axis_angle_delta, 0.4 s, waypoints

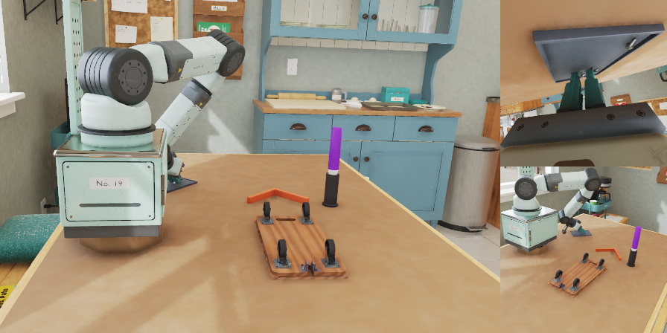R 113 407 24, 26 75 -62, -92 38 8, 11. Camera 144 -1026 453, 14 95 -26, 99 -14 4

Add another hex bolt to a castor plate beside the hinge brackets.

position: 0.0 0.0 -0.2
